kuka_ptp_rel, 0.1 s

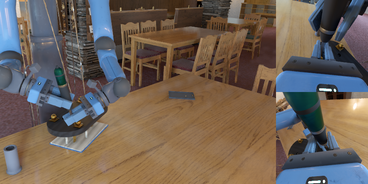R joints 15 1 102 64 -83 117, 527 -129 211, 45 80 -39, 83 -54 -15, 37. L joints -18 25 56 66 -77 89, 521 -135 137, -13 -90 -41, -99 11 5, 14. Torso joints 724. Base. Camera 1292 -403 573, -74 55 -38, 58 81 3

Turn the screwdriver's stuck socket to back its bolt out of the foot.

R: PTP_REL {A1 -0.24, A2 -0.24, A3 0.48, A4 -0.37, A5 0.32, A6 -0.32}
L: PTP_REL {A1 -0.17, A2 -1.41, A3 2.19, A4 -0.10, A5 1.82, A6 1.44}
L: GRIP(0.5)
